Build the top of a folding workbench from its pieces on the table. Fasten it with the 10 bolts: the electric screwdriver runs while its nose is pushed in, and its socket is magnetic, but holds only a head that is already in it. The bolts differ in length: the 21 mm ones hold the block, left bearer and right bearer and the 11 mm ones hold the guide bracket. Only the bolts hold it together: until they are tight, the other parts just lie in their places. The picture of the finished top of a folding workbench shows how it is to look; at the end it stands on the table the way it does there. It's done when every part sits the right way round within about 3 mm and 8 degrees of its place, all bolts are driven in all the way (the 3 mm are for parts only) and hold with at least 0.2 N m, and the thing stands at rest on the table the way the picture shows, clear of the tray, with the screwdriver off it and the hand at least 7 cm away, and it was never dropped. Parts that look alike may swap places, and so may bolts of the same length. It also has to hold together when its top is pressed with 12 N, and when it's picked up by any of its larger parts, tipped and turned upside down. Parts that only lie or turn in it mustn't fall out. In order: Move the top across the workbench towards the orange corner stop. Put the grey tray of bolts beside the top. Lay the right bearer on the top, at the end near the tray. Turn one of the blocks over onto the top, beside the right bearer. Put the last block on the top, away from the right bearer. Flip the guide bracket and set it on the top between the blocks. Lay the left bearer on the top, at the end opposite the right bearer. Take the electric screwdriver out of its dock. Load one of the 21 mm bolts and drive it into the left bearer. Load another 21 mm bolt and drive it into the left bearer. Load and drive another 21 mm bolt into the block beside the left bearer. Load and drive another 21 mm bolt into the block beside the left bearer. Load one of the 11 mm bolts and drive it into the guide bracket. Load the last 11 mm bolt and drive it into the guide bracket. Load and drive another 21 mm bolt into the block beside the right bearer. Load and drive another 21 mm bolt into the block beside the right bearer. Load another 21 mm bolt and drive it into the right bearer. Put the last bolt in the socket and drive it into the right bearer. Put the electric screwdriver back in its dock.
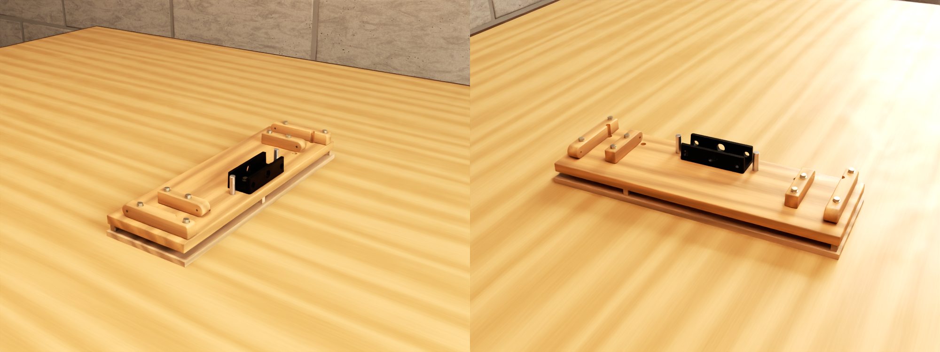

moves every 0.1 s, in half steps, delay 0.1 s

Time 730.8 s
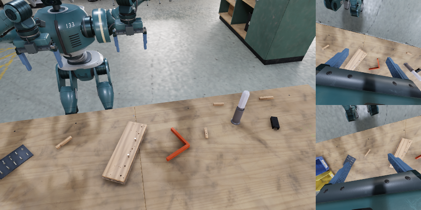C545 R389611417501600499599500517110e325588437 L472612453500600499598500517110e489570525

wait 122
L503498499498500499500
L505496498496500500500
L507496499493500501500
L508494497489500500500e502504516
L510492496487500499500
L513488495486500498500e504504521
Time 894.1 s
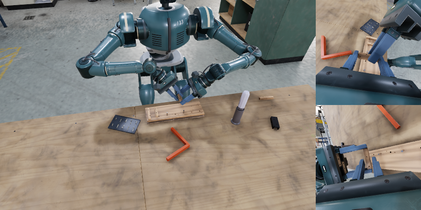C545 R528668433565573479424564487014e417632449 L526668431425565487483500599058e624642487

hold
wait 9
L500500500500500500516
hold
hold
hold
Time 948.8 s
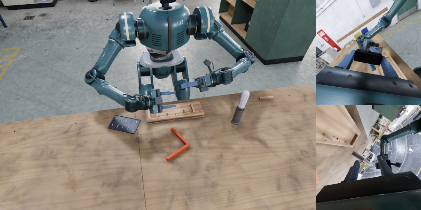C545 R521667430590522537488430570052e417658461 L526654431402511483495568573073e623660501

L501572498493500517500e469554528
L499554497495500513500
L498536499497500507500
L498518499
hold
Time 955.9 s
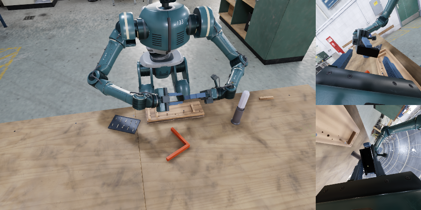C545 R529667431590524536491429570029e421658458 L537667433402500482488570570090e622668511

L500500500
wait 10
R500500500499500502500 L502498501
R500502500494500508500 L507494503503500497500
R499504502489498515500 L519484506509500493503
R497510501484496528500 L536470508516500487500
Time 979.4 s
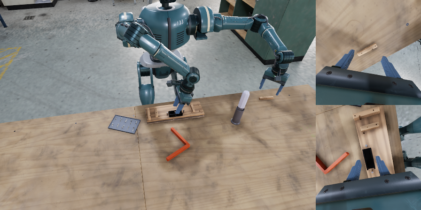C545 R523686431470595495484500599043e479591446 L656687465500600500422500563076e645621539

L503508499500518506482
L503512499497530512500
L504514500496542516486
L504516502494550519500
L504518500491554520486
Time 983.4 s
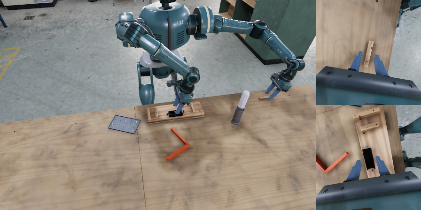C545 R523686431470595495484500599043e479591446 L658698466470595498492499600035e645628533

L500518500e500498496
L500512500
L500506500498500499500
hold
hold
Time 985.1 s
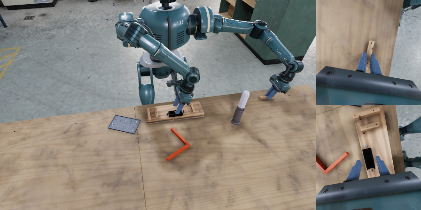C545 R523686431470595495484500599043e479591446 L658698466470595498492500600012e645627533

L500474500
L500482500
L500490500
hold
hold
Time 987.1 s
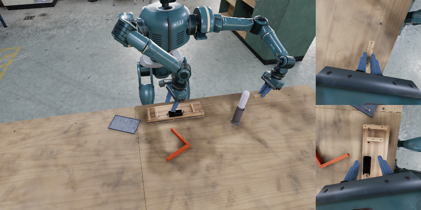C545 R511679430475597496447490584057e460585445 L640691461476597493466498594012e645622538

R436454501518434494504 L405488479502454496500
R436456501518434494500 L403490477502454496500
R435458501515434495503e411486521 L401490478502454496500
R434460498513434495500 L397490476499454497500
R434460496513434495504 L399490477498454499500
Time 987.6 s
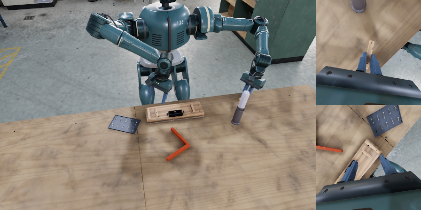C545 R494667430482598497409485538065e435581449 L614689456485598486431499572012e645625534

R434458498513434495500 L403490479498454499500
R434456498511434494504 L405492478498454499500
R436456497509434493500 L403492479496454498500e483538426
R437456495509434493503 L403490479496454500500
R435456494507432494500e431514545 L401488478495454502500
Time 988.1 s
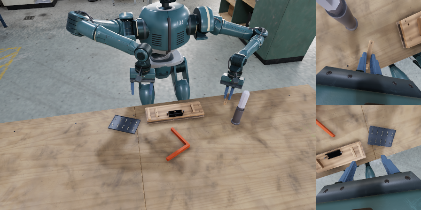C545 R477655429490599498403490478076e413584459 L588686450493597478408502538012e641635516

R434456496507432494504 L398490479495454502500
R434456496505432493500 L398490479495454502500
R436458497505436493500 L405494479493456501500
R442464497502442494500 L416500482493460501500
R455470498502452494500 L433508485495468502500
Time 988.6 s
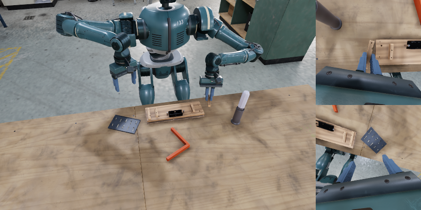C545 R460644428497600499432497427080e397590470 L563684444502596472400502498012e626647492

R470480500502468496500 L454518490497478503500
R482486501503480499500 L473524493497488503500
L488526497497494501500
R498498499500498500500 L496520498
L500510500
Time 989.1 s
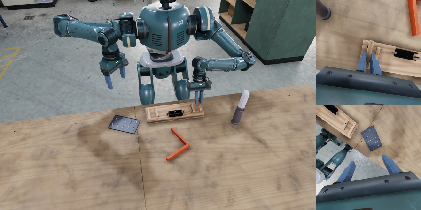C545 R454640428499600500450499414080e394592473 L554689442505595469401500483012e619652488

hold
hold
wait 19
L502502501
L506506500
L511514500
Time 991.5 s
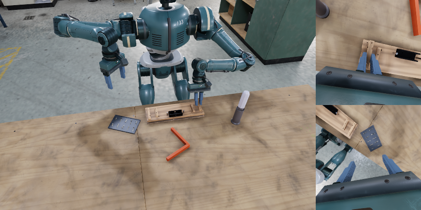C545 R454640428499600499449499414080e394592473 L554690442505595469401500484012e620652488

L511520500
L508520501500498500500
L504516502
L502512501
L501508498
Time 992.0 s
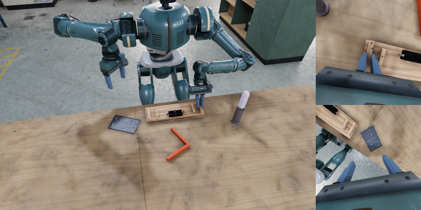C545 R454640428499600499449499414080e394592473 L556694442505595469402500483012e621653491

L501508498
L498506499
hold
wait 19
L498506499500500500514
hold
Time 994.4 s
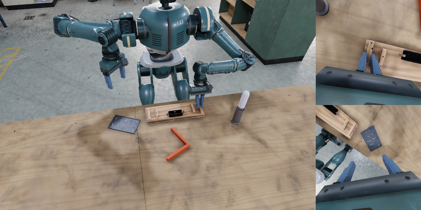C545 R454640428499600499449499414080e394592473 L556694442506595469402500483012e621653491

L498502499
L500490500
L500482500
L501472498
L501466498
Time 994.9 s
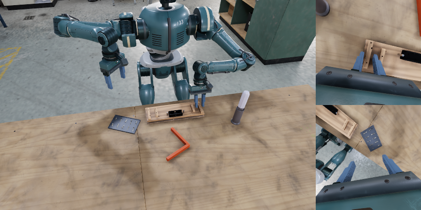C545 R454640428499600499449499414080e394592473 L556691442506595469402500483026e621652490

L500466500
L502474501
L500486500
L500496500
hold
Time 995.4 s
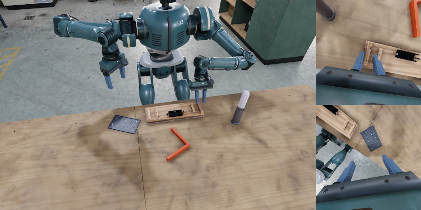C545 R454640428499600499449499414080e394592473 L556686442506595469402500483026e621650488

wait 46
R500502500500500500486 L500498500
R502510501500508500500 L500488500
R503520499500518500475e500498500 L500476500502502501505
R503538499500532500500 L505458498e505472489
R503552499500546500479 L510442496504504500507e514444482
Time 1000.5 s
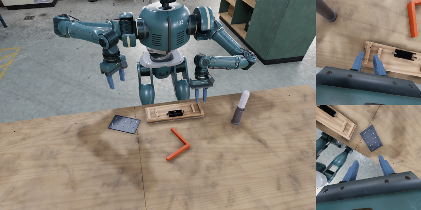C545 R455644428499600499439499421051e394593473 L557681442505595470401500483031e621648487

R503568497500558500500 L518424494506504500500e521420481
R505576493500566500481 L523414492509506499505e521410485
R508580492500570500500 L529410488511508500500e520406493
R508578492500572500481 L534410486513510499504e517412501
R506578496500572500500e506526481 L537412485513510499500e515418506
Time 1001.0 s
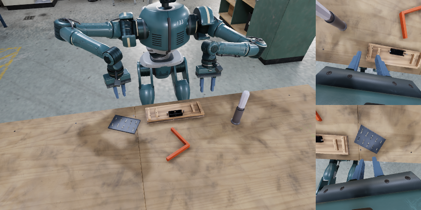C545 R456664427499600500405499469015e396596469 L563659439504597478401502490045e626625484

R505574498498570499500e501544483 L539416484511510500505e511424509
R504570500498564499500 L543432479513510501500e510438513
R505560498500554500500e506522485 L551444472513510501505
R504546500500540500500 L564468466513508501500
R503526499500526500500 L575486462511510500505e511476515
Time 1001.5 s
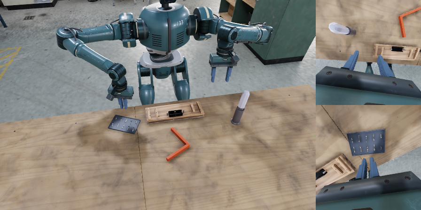C545 R457680426500600501402500520010e397603465 L576642433501599489400501499055e629611487

R500514500500512500500 L581504462511510500500
L580510464511510500500
L574518468511508500500
L565516473509506499500
L549514482506506500500
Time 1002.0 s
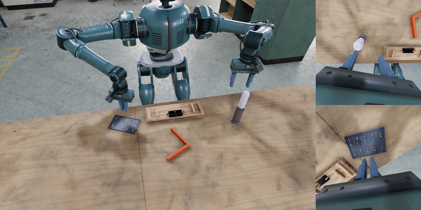C545 R457682426500600501403500526010e397603464 L596645424500600499400500507060e631610489

L531510489
L514506493
hold
hold
hold
hold
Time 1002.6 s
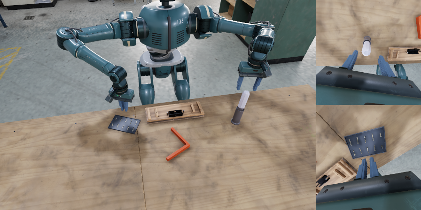C545 R457682426500600501403500525010e397603465 L600647423500600500400500509060e631611489

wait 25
L500502500
L503508499500502500500
L504518500500502500493
L505532498500502500500
L505544498500504500485
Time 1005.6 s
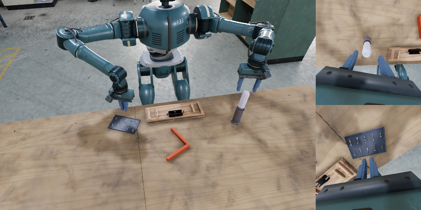C545 R457682426500600501403500525010e397603465 L600650423500600500401500510053e631612490

L505552498
L507556499500502500500
L504556500
L500550500
L498540499
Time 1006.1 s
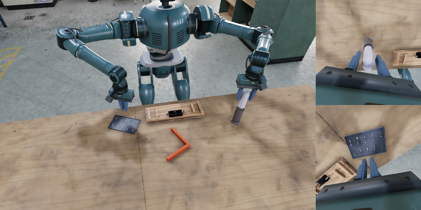C545 R457682426500600501403500525010e397603465 L601664422500600500401500512044e632618491

L500530500
L500518500
L500510500
hold
hold
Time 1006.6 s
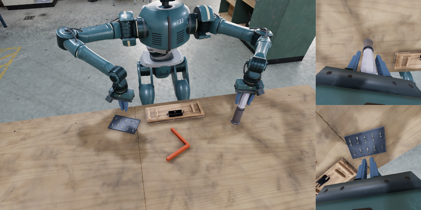C545 R457682426500600501403500525010e397603465 L601669422500600500401500512044e632620491

L500500500500500500460
L500500500500500500460
L500500500500500500460
L500500500500500500466
hold
hold
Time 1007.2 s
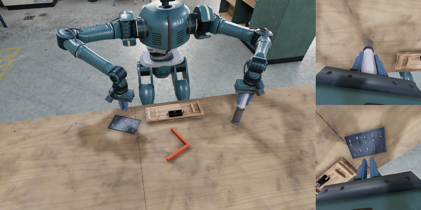C545 R457682426500600501403500525010e397603465 L602669422500600500401500512029e632620491

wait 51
L497498501
L497494501
L497486501
L499474502
L500458500
L501444498
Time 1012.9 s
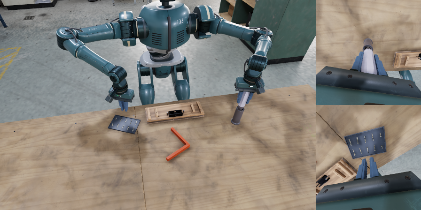C545 R457682426500600501403500525010e397603465 L601664422500600500401500512029e632618491

L498428499
L500418500
L500414500
L501422498e490454492
L501438498e491450496
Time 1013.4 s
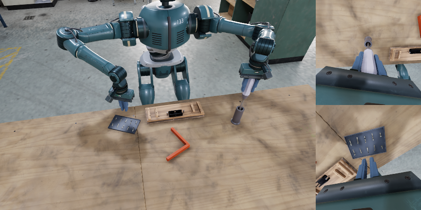C545 R457682426500600501403500525010e397603465 L601645422500600500401500512029e630610489

L500456500
L499474502e498478499
L499488502
hold
hold
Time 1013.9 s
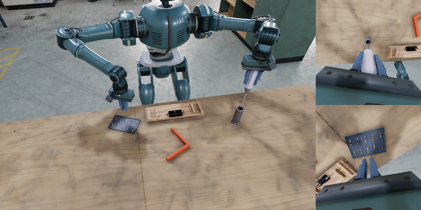C545 R457682426500600501403499525010e397603464 L601638422500600500401500512029e630604489

hold
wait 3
L500496500
L500492500
L500488500
L500486500
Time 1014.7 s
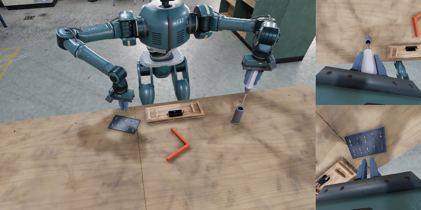C545 R457682426500600501403500525010e397603464 L601637422500600500401500512029e630604489

L500484500e496484500
L500486500
L499488502e497482503
L499492502
hold
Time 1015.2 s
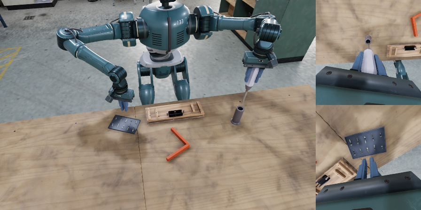C545 R457682426500600500403500525010e397604465 L601635422500600500401500512029e629600490

hold
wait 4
B500499500
B500494500
B500486500
B500478500
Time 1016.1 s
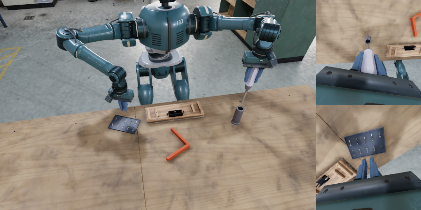C545 R455682426499600500403499525010e395604464 L599635422500600500401500512029e627600489

B500472500
B500469500
B500470499
B500473499
B500479500
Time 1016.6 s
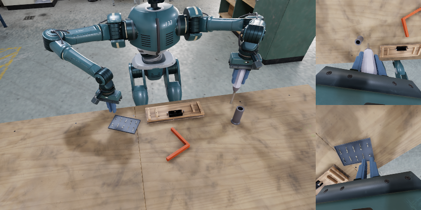C545 R439682423500600501403500526010e380604462 L584635419500600500401500512029e612600486

B500488500
hold
hold
hold
hold
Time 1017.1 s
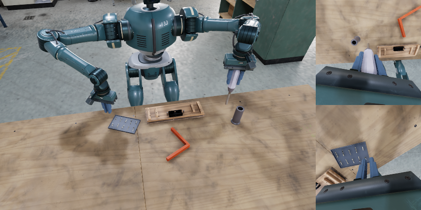C545 R437682423500600501403500526010e377604461 L581635419500600500401500512029e609600486

hold
hold
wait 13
R502500501500492500500 L491502501498498504500
R504502500500484500500 L478506501499496508500
R510504498500470500500 L458512502498494514500
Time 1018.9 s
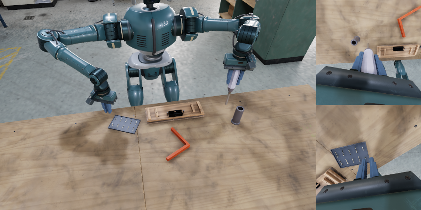C545 R437682423500600501402500522010e377604461 L580635419498600500401498511029e609601486

R512504497500456500500 L439518500498490521500
R517504496500442500500 L420524499498488530500
R519506495500434500500 L409526499499486534500
R519508495500430500500e515498485 L405526499498484536500
R517508496498430499500 L404526501498484536500
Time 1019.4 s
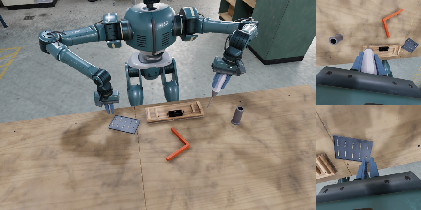C545 R441684422499600501403499475010e380604457 L561641419475597497403475501029e609607485

R519506497499430497500 L404524501500486537500
R520508498501428498500 L403522498500486535500
R521508496500428500500e519496482 L411522500501488533500e497524492
R521506496500430500500 L424520501501490529500
R520506498500430500500 L445514503501492522500
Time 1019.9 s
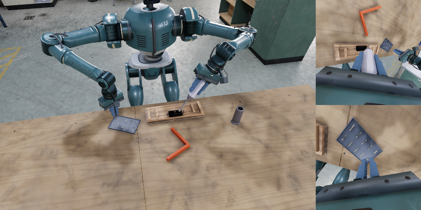C545 R446686421499600500438500422010e385604453 L537648418448585492416447490029e609615483

R519508497500430500500 L464510502500494515500
R519506495500428500500 L482502501
R519506495500428500500
R521508496500430500500e518498488 L500498500502500501500
R521506496499430497500 Le500500500
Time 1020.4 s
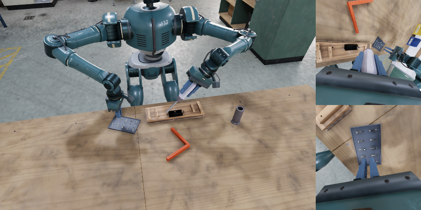C545 R452688420499600500498500400010e389605450 L530650419441580490421440487029e609617483

R521504496499430497500
R519504495500430500500
R519510497499428502500
R519508495500428500500 L500498500
R519508497500430500500
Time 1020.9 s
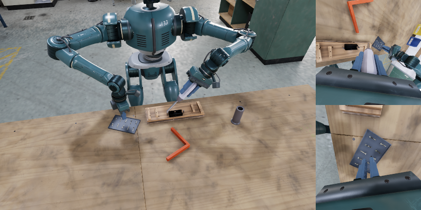C545 R457689419500600499559499419010e394606446 L530650419441580491421440486029e609617483

R519508497500430500500
R517508496500432500500
R517510496500438500500
R514514497500450500500e515504491
R512516498500462500500
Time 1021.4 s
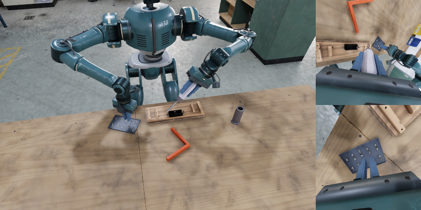C545 R462692418500600499594500466010e398608444 L530650419441580491421440486029e609617483

R506516500500478500500
R502514501500490500500
R500508500
hold
hold
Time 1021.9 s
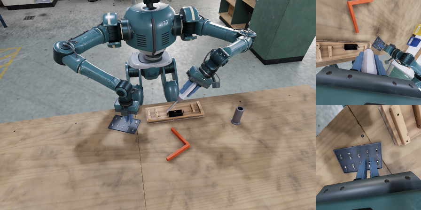C545 R463695418500600499598500480010e399609443 L530650419441580491421440486029e609617483

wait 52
R500502500
R500506504
R501512507
R502520512
R502524512
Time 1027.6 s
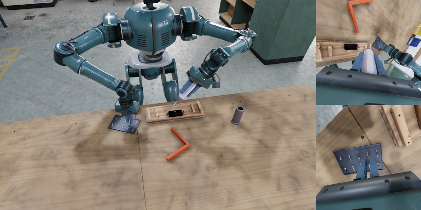C545 R463697419500600499598500480010e399610443 L530650419441580491421440486029e609617483

R503524508
R502518505
R499512502
R500508500
hold
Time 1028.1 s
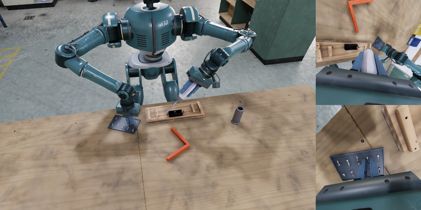C545 R464701421500600499598500480009e400612442 L530649419441580491421440486029e609617483

hold
R498504499500500500491
hold
R498504499
hold
hold
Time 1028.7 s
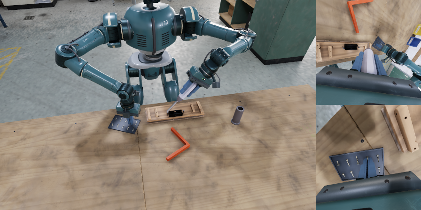C545 R464701420500600499598500480002e400612442 L530649419441580491421440486029e609617483

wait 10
R498498499
R498490499
R504476500500506496500
R515464500501512492500
R527458498504522484500
R538456497509532478500e491488505
